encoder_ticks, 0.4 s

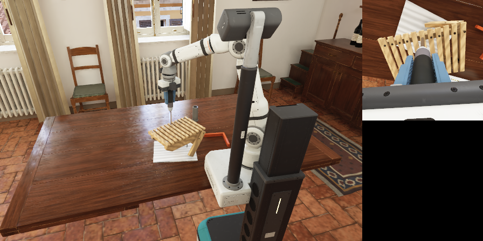R joints -50 11 102 0 67 27, 361 359 316, 0 0 -100, 39 -92 0, 31. Torso joints 455. Base. Camera -795 508 874, 85 -15 -50, -18 -98 0
1477,2177,3207,2045,2811,2357,31,455,0,0,2048

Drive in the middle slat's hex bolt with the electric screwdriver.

1478,2180,3210,2047,2806,2356,0,455,0,0,2048
